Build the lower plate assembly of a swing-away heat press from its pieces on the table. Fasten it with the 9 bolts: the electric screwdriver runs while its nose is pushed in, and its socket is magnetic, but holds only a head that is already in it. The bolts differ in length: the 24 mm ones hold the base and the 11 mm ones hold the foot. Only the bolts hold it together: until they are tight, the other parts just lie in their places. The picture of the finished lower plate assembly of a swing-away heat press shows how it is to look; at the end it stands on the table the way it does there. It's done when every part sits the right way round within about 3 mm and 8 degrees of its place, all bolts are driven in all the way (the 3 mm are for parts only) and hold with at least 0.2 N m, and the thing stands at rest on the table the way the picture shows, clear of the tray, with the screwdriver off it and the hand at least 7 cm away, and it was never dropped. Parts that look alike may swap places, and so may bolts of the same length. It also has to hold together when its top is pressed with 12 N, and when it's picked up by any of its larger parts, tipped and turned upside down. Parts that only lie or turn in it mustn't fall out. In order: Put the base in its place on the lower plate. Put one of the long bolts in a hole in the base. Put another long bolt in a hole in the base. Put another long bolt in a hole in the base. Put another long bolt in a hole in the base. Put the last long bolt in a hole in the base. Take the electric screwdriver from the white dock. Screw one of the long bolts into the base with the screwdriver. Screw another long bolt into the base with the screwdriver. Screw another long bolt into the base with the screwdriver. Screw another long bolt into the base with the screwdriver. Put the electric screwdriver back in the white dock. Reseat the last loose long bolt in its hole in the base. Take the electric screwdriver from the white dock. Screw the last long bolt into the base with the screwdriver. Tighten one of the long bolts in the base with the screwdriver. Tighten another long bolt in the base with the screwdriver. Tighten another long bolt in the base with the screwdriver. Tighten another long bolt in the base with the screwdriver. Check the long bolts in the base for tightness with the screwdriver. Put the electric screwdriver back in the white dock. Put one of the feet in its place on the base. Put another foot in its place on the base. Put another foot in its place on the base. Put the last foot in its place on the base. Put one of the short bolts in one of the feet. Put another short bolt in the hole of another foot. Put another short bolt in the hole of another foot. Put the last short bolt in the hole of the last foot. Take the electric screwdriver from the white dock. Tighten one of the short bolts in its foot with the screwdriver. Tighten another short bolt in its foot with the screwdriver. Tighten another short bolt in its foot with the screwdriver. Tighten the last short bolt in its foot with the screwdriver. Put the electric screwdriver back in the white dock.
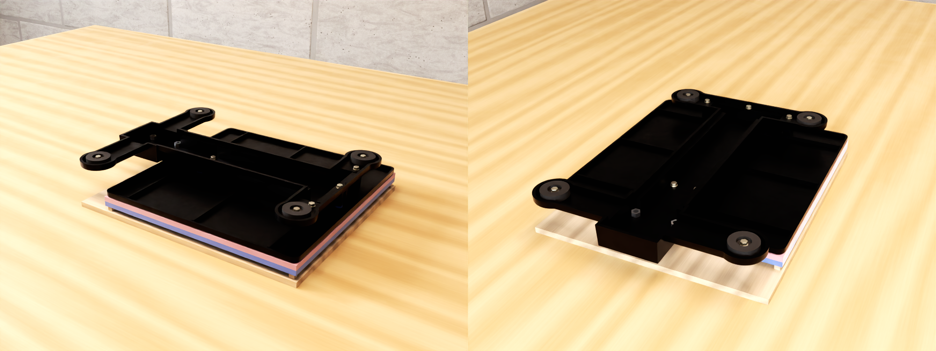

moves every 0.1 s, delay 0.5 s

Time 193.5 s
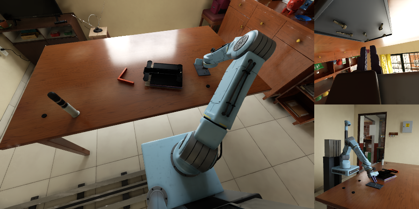C558 R591651438517571569403500524008e584558342

hold
hold
hold
hold
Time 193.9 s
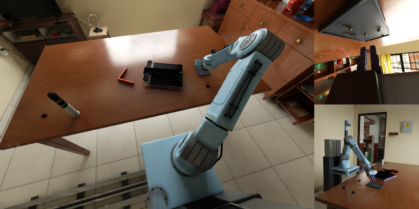C558 R590652435517571569403500524008e585558341

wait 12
R500502503
R501505507
R502509512
R504511516
R503512515
R503511511
R501508506
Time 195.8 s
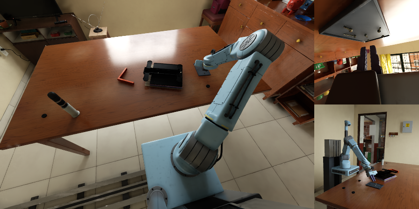C558 R590653436517571569403500524008e585560343

R501505502
hold
R501501500
R500501500
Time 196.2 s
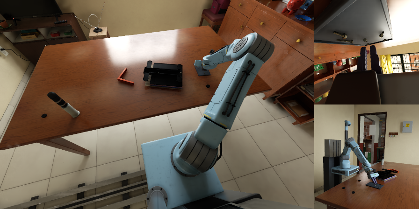C558 R591657442517571569403500524008e584565348

hold
hold
hold
hold
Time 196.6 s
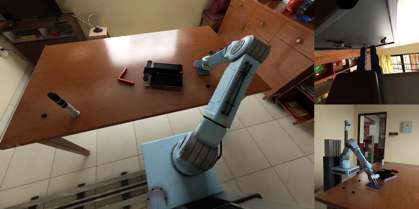C558 R592659443517571569403500524008e584567348

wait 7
R500501500
R500502500
hold
hold
hold
hold
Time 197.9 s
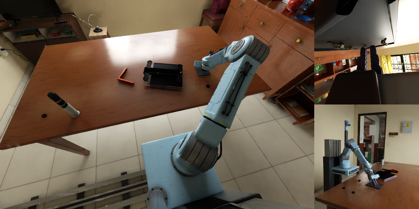C558 R592660443517571569403500524008e584567348

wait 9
R500500500500500500492
hold
hold
hold
hold
hold
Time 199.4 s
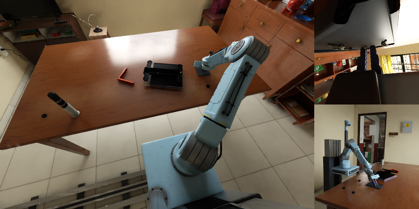C558 R592660443517571569403500524002e584567348

hold
hold
hold
hold
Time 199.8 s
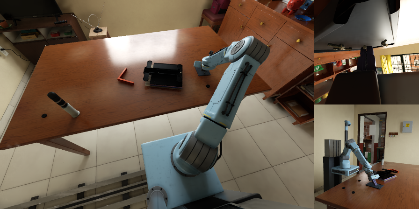C558 R592660443517571569403500524002e584567348

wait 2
R500497500
R500494500
hold
R500501500
R500503500
R500503500
R500502500
R500502501
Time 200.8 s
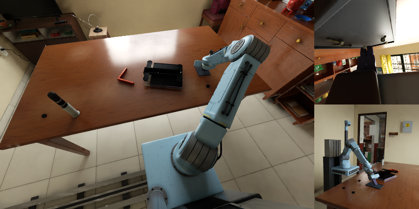C558 R592658443517571569403500524002e584566348

hold
R500501500
hold
hold
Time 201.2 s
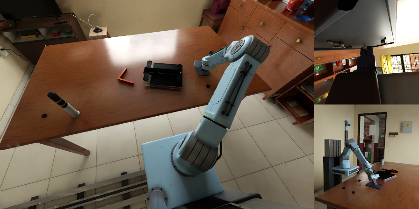C558 R592660443517571569403500524002e584567348

hold
R500500500500500500504
hold
R500500500500500500514
R500500500500500500503
hold
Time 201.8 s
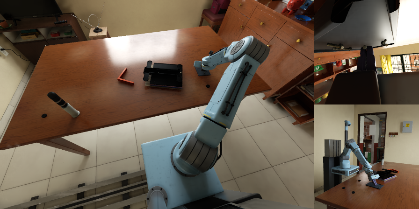C558 R592660443517571569403500524002e584567348

hold
hold
hold
hold
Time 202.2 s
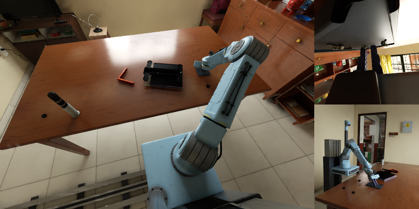C558 R592660443517571569403500524016e584567348

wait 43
R501498500
R501495500
R500489498
R499483494
R497481488
R495483482
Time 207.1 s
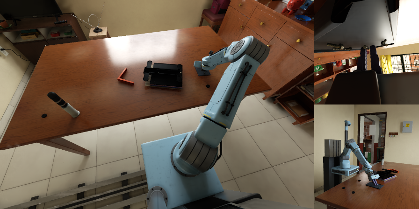C558 R592660443517571569403500524008e584567348

R494490482
R496499490
R499505497
R500505500
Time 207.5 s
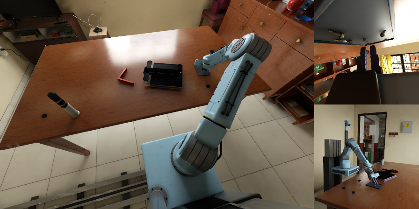C558 R591653440517571569403500524008e583561345

hold
hold
hold
hold
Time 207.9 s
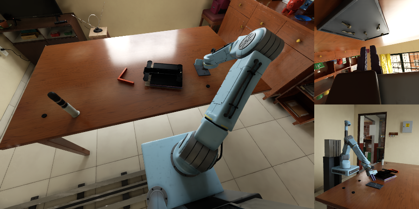C558 R590651435517571569403500524008e585558342

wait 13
R500501500
R501503503
R502506508
R503509513
R504511516
R504512514
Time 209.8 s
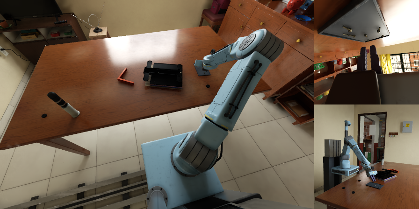C558 R590652435517571569403500524008e585559342

R502510510
R501507504
R501503501
R501502500
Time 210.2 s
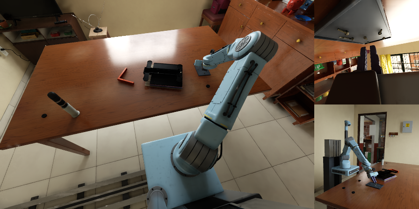C558 R591656440517571569403500524008e584563346

hold
hold
hold
hold
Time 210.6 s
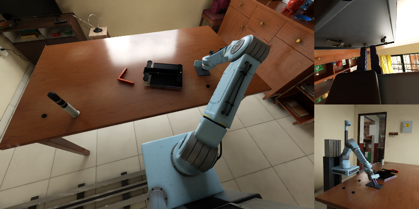C558 R592659443517571569403500524008e584567348

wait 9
R500502500
hold
R500502500
hold
hold
